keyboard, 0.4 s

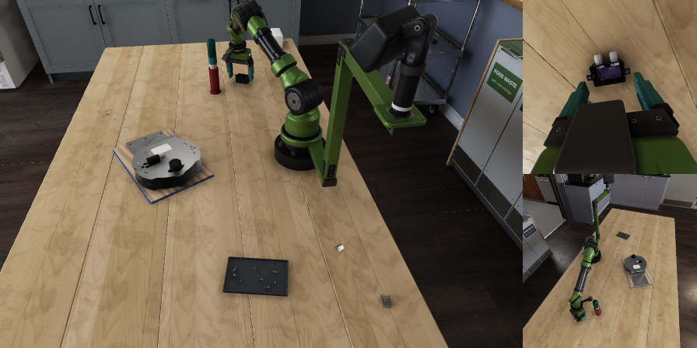R -89 728 1485, 5 99 13, 94 0 -34, 84. Camera 765, 0 65 76, 100 0 0

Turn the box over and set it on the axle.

> f9
